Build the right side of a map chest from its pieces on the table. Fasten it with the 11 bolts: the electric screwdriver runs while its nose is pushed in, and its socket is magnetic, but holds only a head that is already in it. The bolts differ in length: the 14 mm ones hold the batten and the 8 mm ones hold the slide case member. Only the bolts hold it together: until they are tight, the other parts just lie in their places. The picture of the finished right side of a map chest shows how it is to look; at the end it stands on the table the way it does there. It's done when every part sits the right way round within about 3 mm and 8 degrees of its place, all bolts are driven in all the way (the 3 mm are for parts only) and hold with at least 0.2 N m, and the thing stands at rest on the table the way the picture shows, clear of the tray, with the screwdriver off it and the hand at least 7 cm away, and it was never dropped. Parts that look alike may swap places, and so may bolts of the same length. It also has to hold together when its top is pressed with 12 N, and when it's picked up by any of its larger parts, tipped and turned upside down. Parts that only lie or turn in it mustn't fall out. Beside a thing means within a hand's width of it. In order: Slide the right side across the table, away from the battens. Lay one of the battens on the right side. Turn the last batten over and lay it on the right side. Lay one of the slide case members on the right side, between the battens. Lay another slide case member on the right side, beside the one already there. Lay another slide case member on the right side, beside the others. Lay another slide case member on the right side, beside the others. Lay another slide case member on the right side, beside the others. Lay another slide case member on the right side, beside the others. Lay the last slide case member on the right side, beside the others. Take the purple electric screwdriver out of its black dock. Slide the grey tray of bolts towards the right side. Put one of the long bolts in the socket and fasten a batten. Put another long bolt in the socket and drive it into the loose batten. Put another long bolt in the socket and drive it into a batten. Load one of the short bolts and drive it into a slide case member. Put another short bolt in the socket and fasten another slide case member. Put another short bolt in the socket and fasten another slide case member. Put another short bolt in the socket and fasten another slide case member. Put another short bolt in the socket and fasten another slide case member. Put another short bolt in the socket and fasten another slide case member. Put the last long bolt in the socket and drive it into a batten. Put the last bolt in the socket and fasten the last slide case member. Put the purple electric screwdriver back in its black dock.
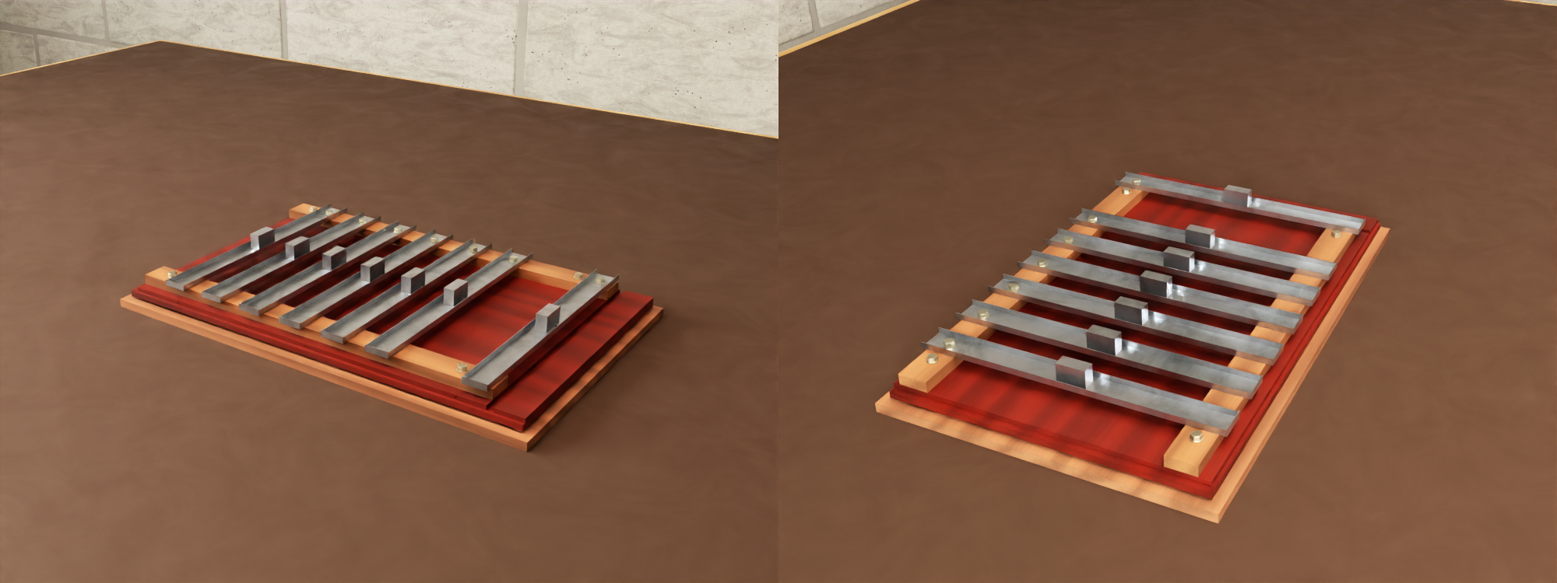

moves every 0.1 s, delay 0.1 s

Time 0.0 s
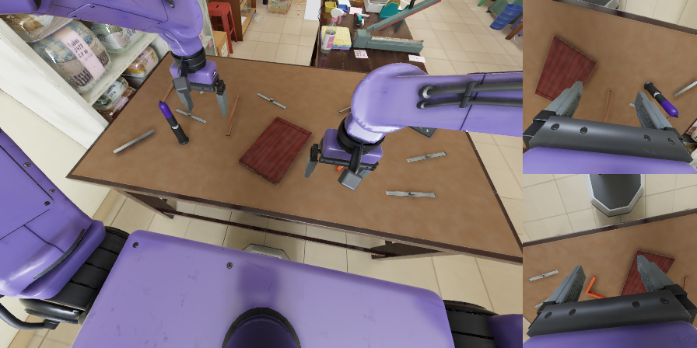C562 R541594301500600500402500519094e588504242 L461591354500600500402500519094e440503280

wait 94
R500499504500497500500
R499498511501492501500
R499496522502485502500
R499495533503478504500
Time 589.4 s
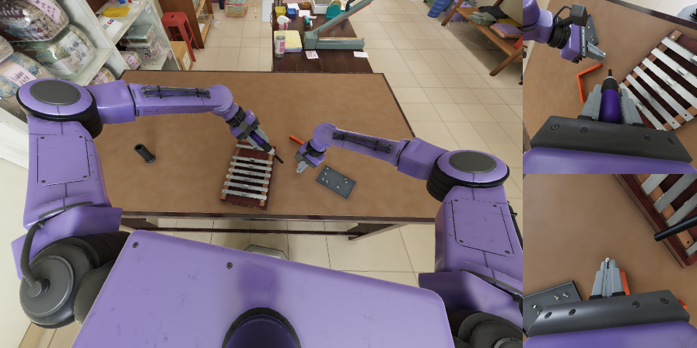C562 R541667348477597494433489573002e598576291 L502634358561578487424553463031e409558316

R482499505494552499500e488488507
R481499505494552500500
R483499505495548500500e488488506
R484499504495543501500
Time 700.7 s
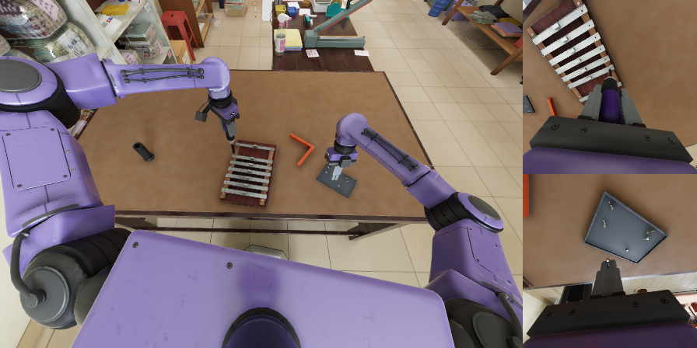C562 R572655332502594467600500505002e609596276 L471625365501600502431499572031e408548312

R499480500
hold
R500497500
hold
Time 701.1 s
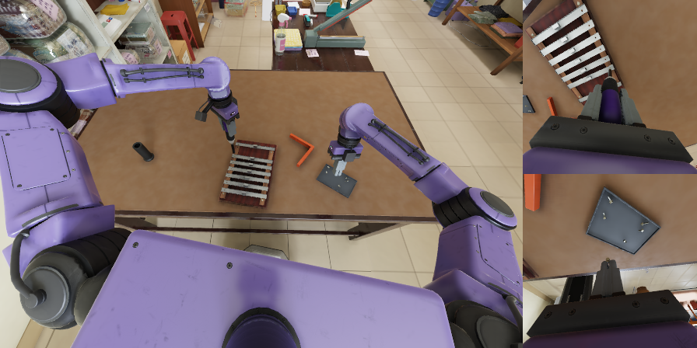C562 R572648332502594466600500505002e611592277 L471625365501600502431499572031e408547312

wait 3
R499500500500501500500
R496500500501504500500
R490499500501508500500
R484499499502512500500
R477499499502517500500
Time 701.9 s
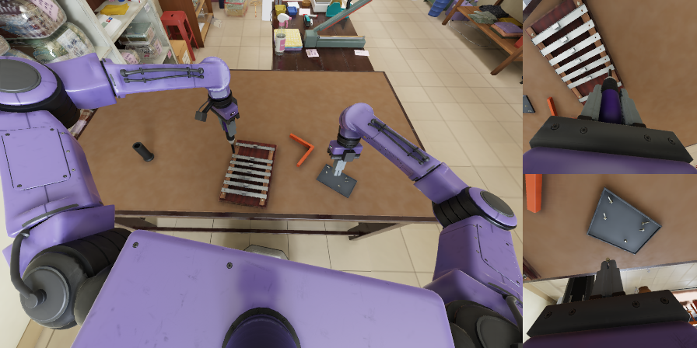C562 R571648332501594466600500502002e611592277 L471625365501600502431499572031e408547312

R472499499503522500500
R467498499504528499500
R463498498505532499500e502493501
R460497497505536498500
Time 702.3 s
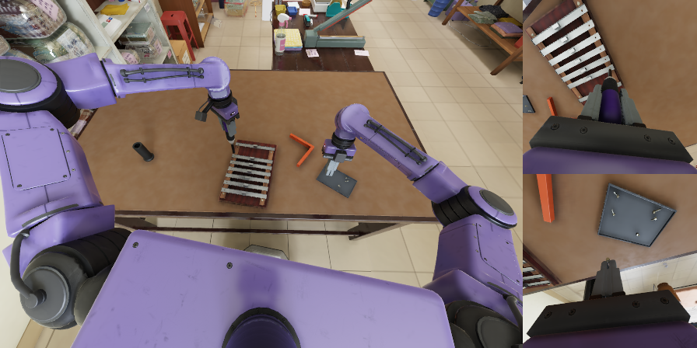C562 R563647332494595470598500480002e610591278 L471625365501600502431499572031e408547312

R459497497505538498500
R459497497505541498500e502486503
R460498496505542497500
R463498496504544497500e500478506
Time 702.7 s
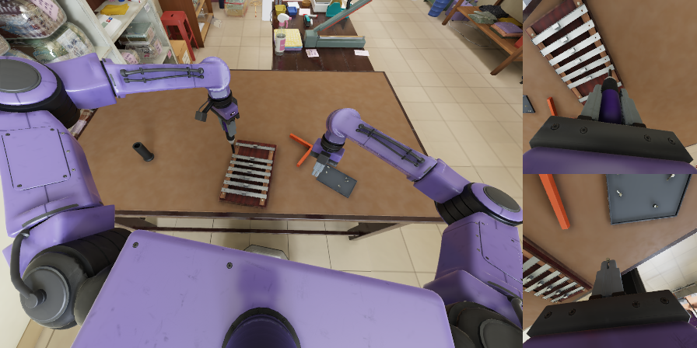C562 R550647332486597480581499442002e611588279 L471625365501600502431499572031e408547312

R465498495504544496500e497475509
R467498496503545495500e494470512
R469499495503546495500e490468514
R472500496502547495500e485465516
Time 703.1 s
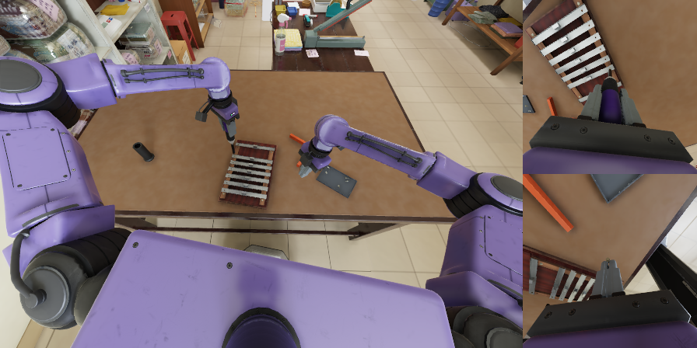C562 R538646331484598492544500410002e610581281 L471626365501600502431499572031e408548312

R475500496501548495500e480461518 Le500500500
R477501496500549494500e474457520
R479502496499551494500e467454520 Le499504499
R481501497498554494500e460451519
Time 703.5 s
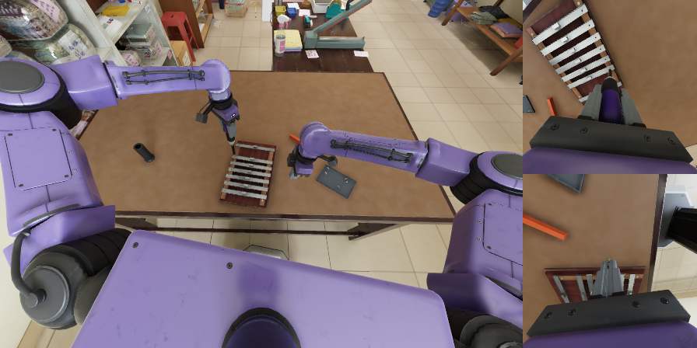C562 R529648329488599501492500400002e604570287 L471627365501600502431499572031e408548313

R483503497496558494500e453451516
R485503499495562494500e448453513
R487504501494567494500e444457510
R489505503493572495500e445465507
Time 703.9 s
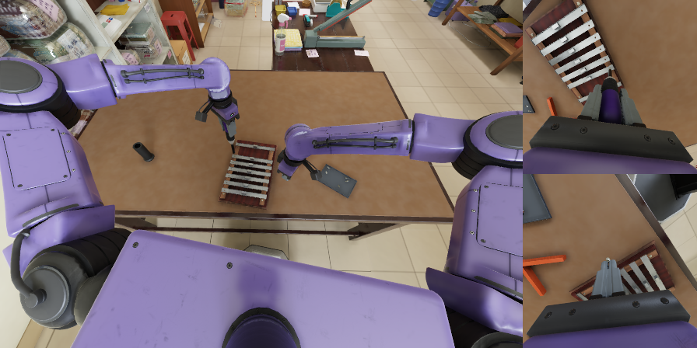C562 R523648328496600502435499424002e591553293 L471625365501600502431499572031e408548312

R492506506492577496500
R495506510491580499500
R499506514491581501500
R502505519491580503500
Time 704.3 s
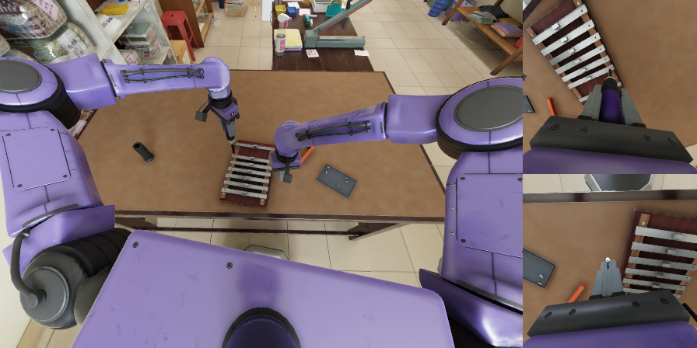C562 R520650330500600494400500497002e575544295 L471625365501600502431499572031e408548312

R507503523493578504500
R510501527494573505500
R514499528496568506500
R515498529497561506500e509496497
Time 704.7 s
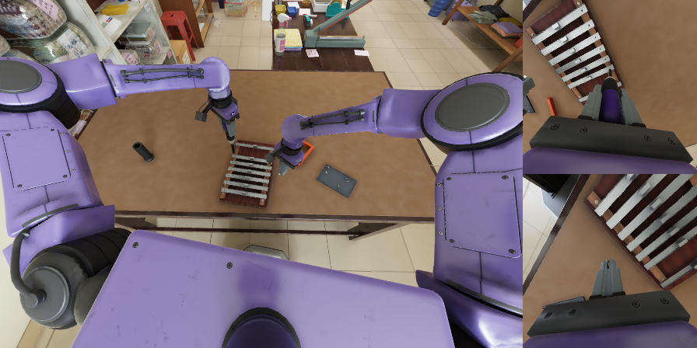C562 R521651336489599490434500575002e571542295 L471625365501600502431499572031e408548312

R516496527499553506500
R516495525500545505500
R515495521500537504500e506494496
R513495517500530503500
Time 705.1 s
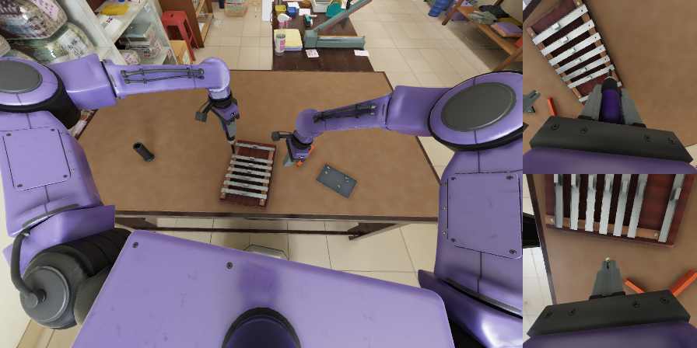C562 R526651346478597498492500600002e573541294 L471626365501600502431499572031e408548312

R510495513500522502500
R507497509501515501500
R504498505501508501500
hold
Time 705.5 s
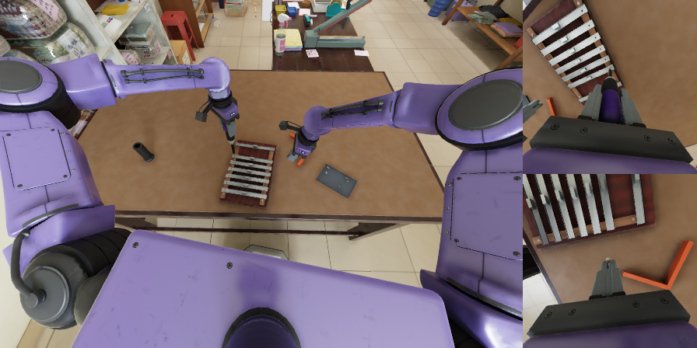C562 R530649351475597505521501598002e574540293 L471626365501600502431499572031e408548312

hold
hold
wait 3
R500501500
R500507500 L503498499499497498500
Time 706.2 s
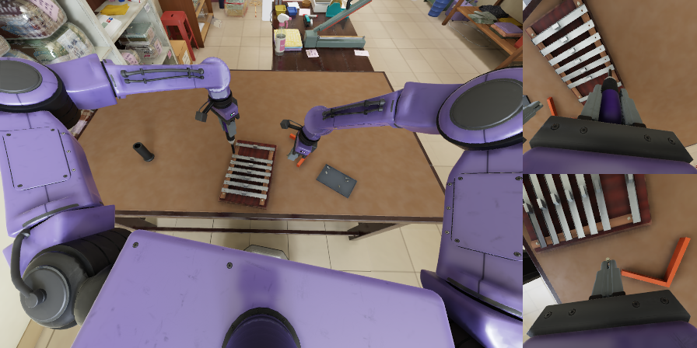C562 R530649351475597506524500597002e574539293 L471626365501600502431499572031e408548312

R500516500 L507498499498492495500
R500529499e498520509 L513497497497485491500
R499538499 L519497496495478487500
R499537499 L526497494492471484500
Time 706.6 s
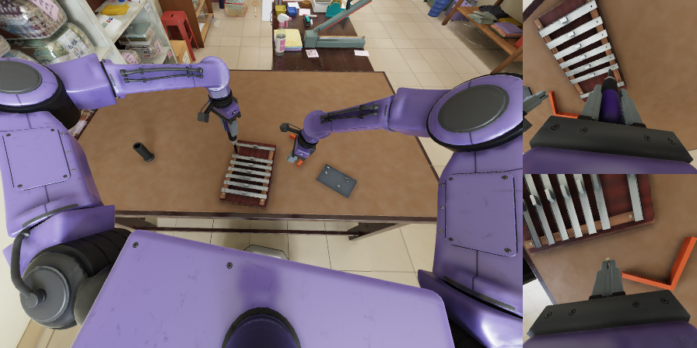C562 R530655351475597506524500597002e573542294 L473625365507600500424505565031e408548312

R499529500 L531497493489466482500
R500516500 L533499493486464480500
L534500493484463480500e496511501
L534502493482463480500
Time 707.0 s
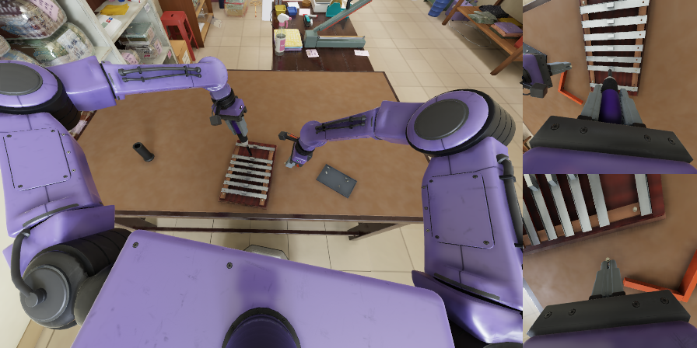C562 R530664351475597506524500597002e572550297 L483625363528596494409528532031e407549312

L535504493480465481500
L534507493478467482500
R500500500 L533510493478471484500
L529512493481477487500
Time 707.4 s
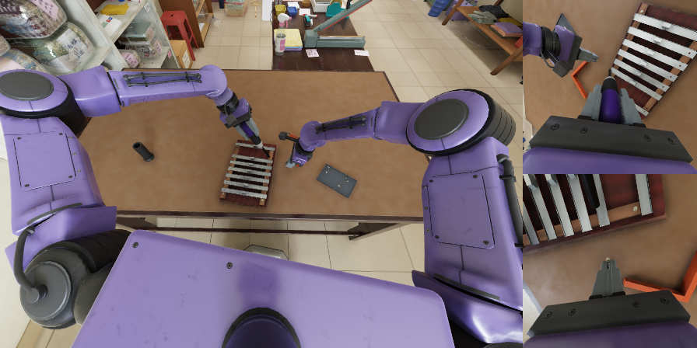C562 R530663351475597506524500597002e572549297 L494626361550586489414549488031e406553313

L524513494485483491500
L517512495491490494500
L511510496495494497500
hold
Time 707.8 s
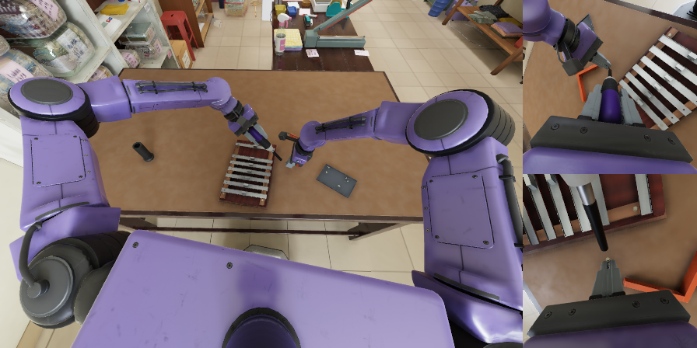C562 R530664351475597506524500597002e572550297 L501631359561578486423553464031e408557315

hold
hold
hold
hold
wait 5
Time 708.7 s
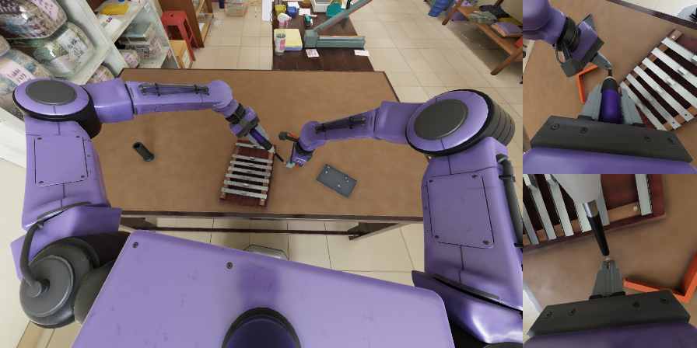C562 R530664351475597506524500597002e572550297 L502632359561578487424553462031e409558316

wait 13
R499498500
R496496501
R494493501
R492491501
R493491501
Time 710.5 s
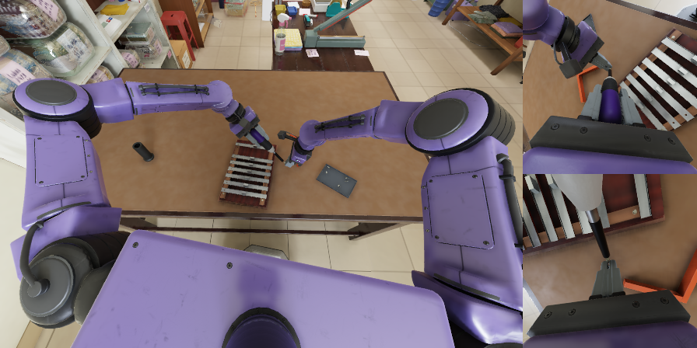C562 R529662352475597506524500597002e571549297 L502632359561578487424553462031e409558316

R495492501
R498495502
hold
R499498502
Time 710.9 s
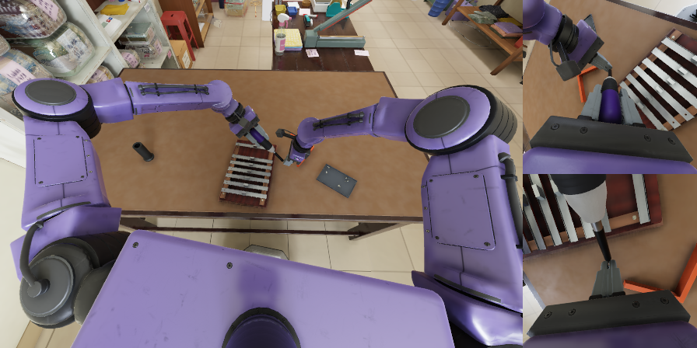C562 R527660352475597506524500597002e570548297 L502632359561578487424553462031e409558316

R498499501
hold
R498499499
R499499498
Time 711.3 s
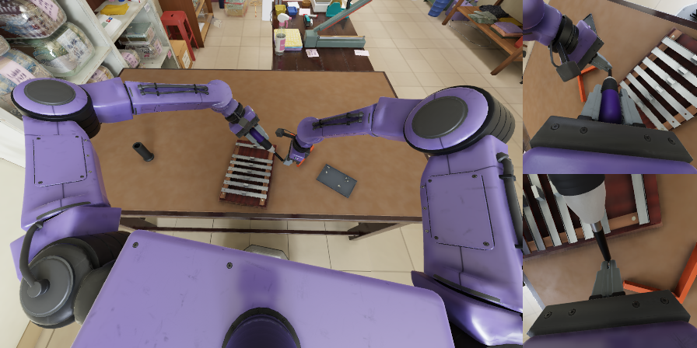C562 R527660352475597506524500597002e570548297 L502632359561578487424553462031e409558315

R500498498
R501497498
R502497500 L501500499500500499500
R501497501
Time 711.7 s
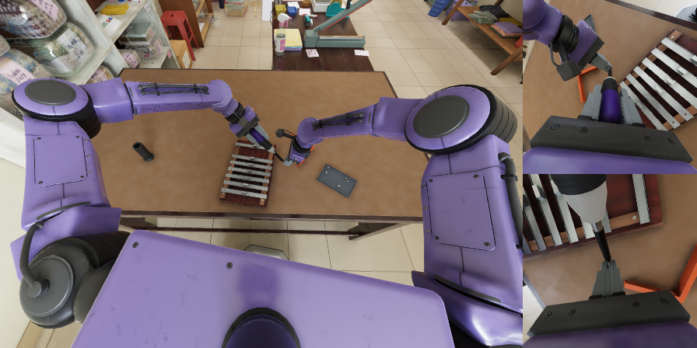C562 R527660352475597506524500597002e570548297 L502632359561578486424553462031e409558316

R501498502
R500499503
R499500503
R498501501
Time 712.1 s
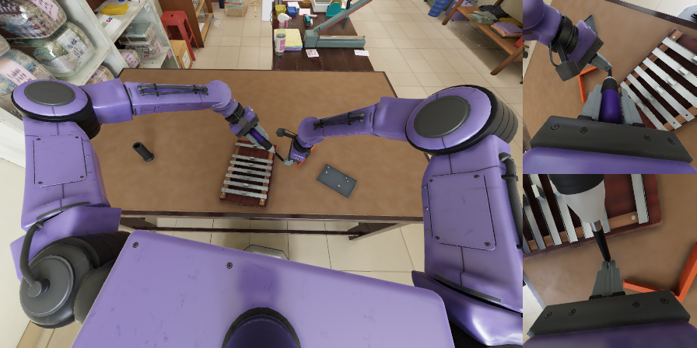C562 R527660352475597506524500597002e570548297 L502631359562577487425554462031e408558315

R497501499
R497500497
R498499496
R499498497
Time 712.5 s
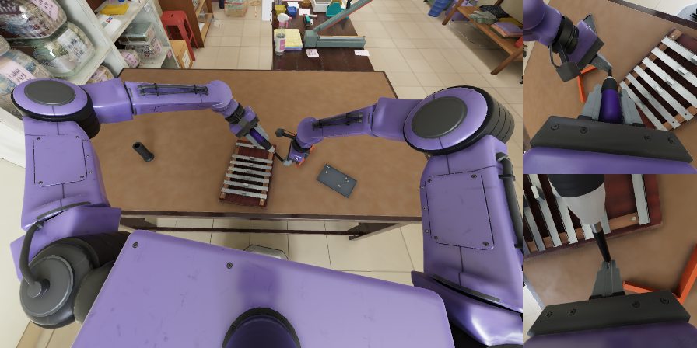C562 R527661352475597506524500597002e570548297 L502632359561578487424553463031e408558315

R501497499
R500497501 L501500500504505498500e498506500
L501500500512514497500
R498497501 L500499500522526495500
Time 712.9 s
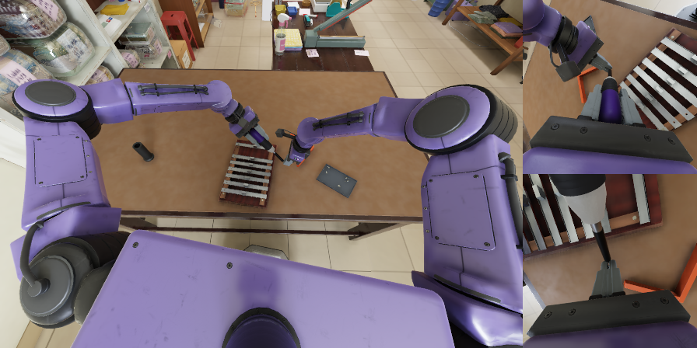C562 R527660352475597506524500597002e570547297 L502632359562577486424555465031e408558316

L501499500530537493500
L501499500535543491500e493520499
L501500500537546491500
L500500500536544491500
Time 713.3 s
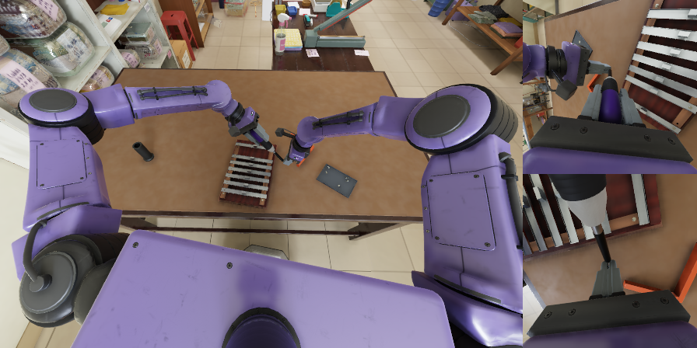C562 R527660352475597506524500597001e570547297 L502631359562577487424564515031e407562315

L500500500533540492500
L500500500525530494500
L500500500515518496500
hold
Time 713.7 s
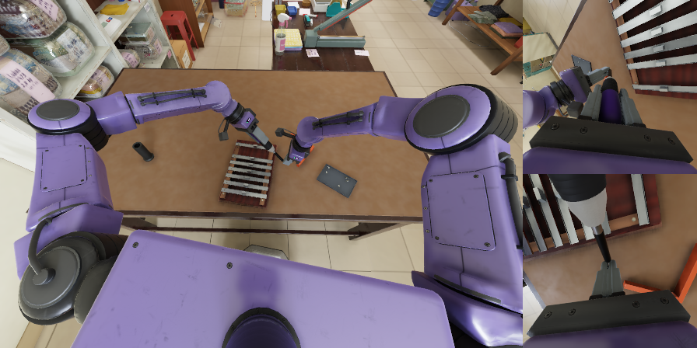C562 R527660352475597506524500597001e570547297 L502631358563576486447555564031e405567315

hold
L501499500
hold
hold
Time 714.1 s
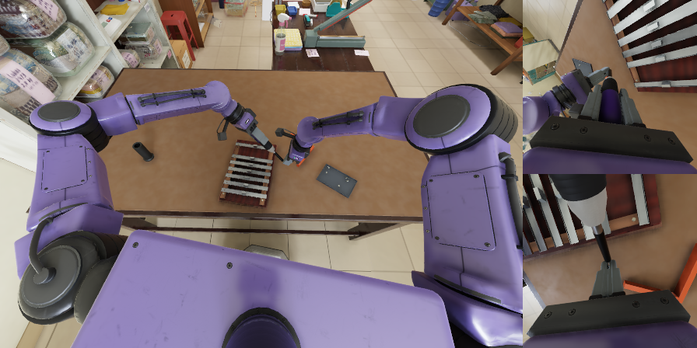C562 R527660352475597506524500597002e570547297 L502631358563576486450554568031e405568315

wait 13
R499500500500500500514
R499500500500500500509
hold
R500500499
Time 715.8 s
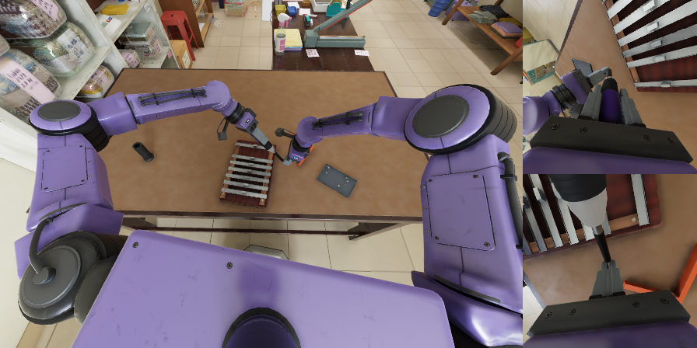C562 R527660352475597506524500597002e570547297 L502631359563577486450553568031e405568315

hold
hold
hold
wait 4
R502502500 L498497500
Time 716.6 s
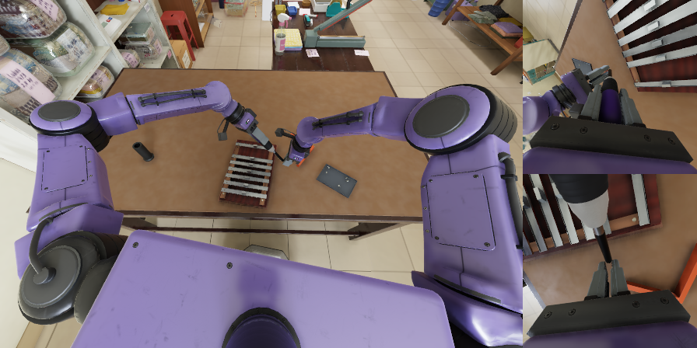C562 R526660352475597506524500597011e570547297 L502631359563576486450554568031e405568315

R504505499 L494494500500500501500
R506507499 L488490501501500503500
R505507499500500501495 L482486501502500506500e492490495
R499503499500500502500e508506501 L474483501503501511500
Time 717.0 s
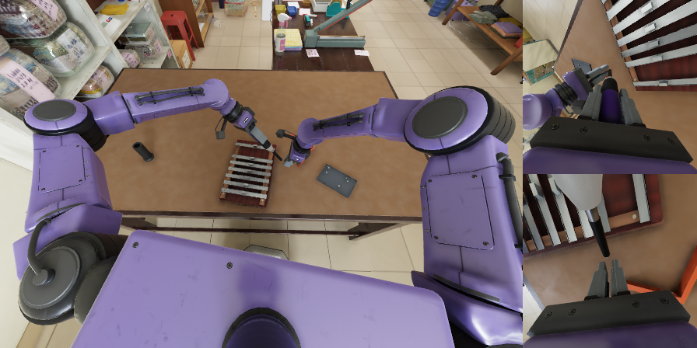C562 R528661352475597506524500597008e570548297 L500630359562578487449552568031e404567314

R490499499501499504500 L468481500504500516500
R478496499502499508500 L463483499505500521500
R467492500502499512500 L461486498506500524500
R454488501503499516500 L460489498506500526500
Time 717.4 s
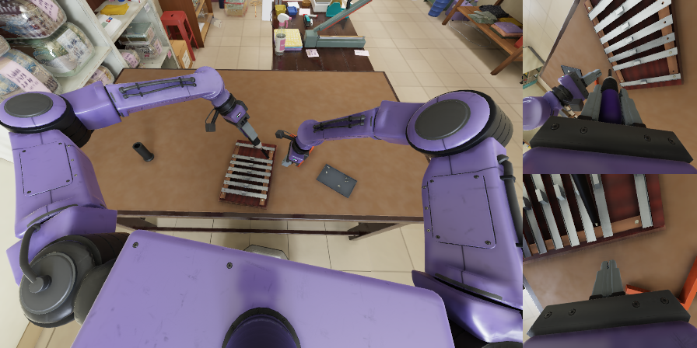C562 R524662352470595507523500597001e572550297 L490624359547588491441539571031e401561312

R444485502504498519500 L460492499506500526500
R437483502505498521500 L462495498506500526500
R436483503505498522500 L465498497506500524500e505482498
R440486503505498520500 L471501497505500521500
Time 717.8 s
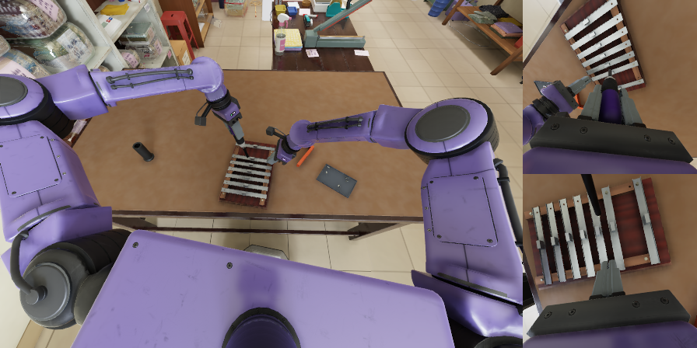C562 R506657352451587510521501598001e574554298 L478622358520598497433516572031e401552310

R447490502504498518500 L478504497504499516500
R458495502503499515500 L486506498502500511500
R469499500502500511500 L492506499501500506500
R482503500502500507500
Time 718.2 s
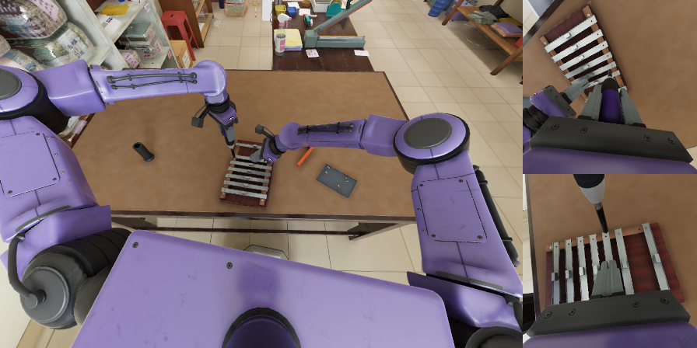C562 R490654353435575512519501598001e575563299 L471624358503600501431501573031e402549309

R491505499
hold
hold
hold
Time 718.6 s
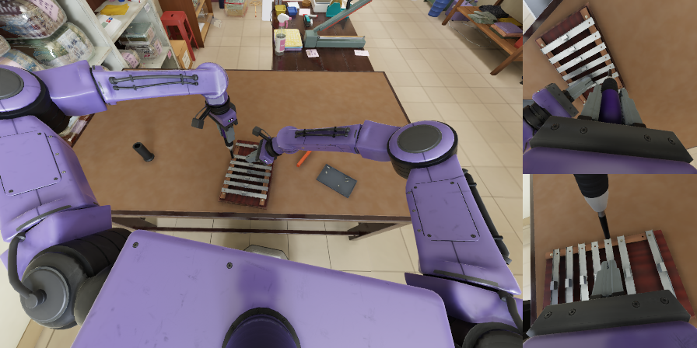C562 R486655353432572513519500598001e575567300 L470625358501600501431500573031e403549310

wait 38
R500500500
R499502500 L499501499
R499504500 L499503499
R499507499 L498507499
R500509499 L498509498
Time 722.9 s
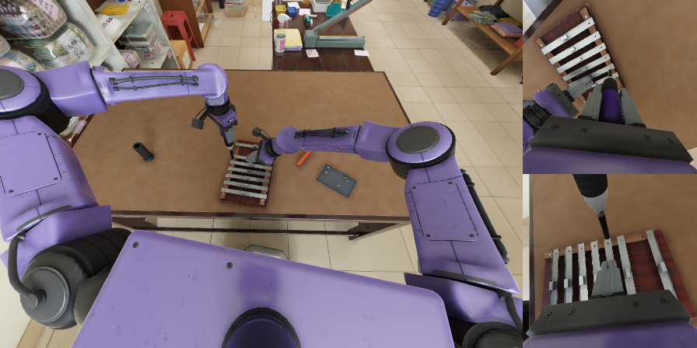C562 R486656353432572513519500598001e574568300 L470626358501600501431500573031e403549310

R500510499 L498510498
R500510500 L499509498
R500508500e502511500 L500508499
R501507500 L501507500
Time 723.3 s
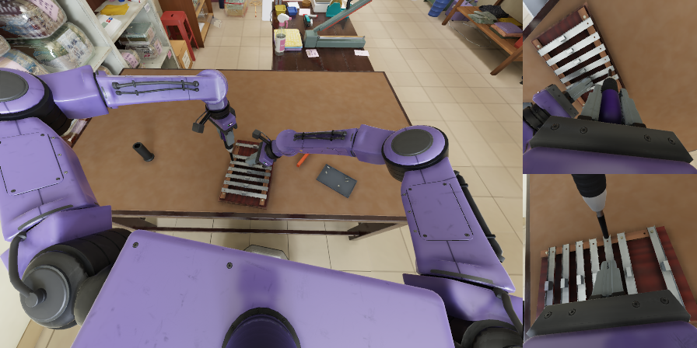C562 R486660353432572513519500598001e574570300 L469629357501600501431500573031e402550310

L501505500
R501502500 L501502500
R501501500
hold
